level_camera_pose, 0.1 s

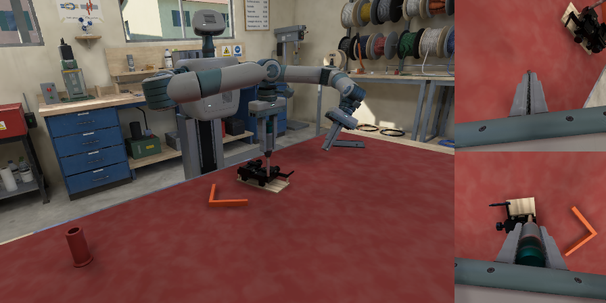R 122 314 871, -1 100 1, -83 0 -56, 34. L 399 404 1063, -52 80 -29, -84 -54 1, 3. Base. Camera 481, -2 35 94, 100 7 0
R530579468499600501417500444034 L600601516448580471416446501003 B500500500

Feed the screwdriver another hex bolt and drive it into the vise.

R530579468499600500417500444000 L591599507440573467421454540000
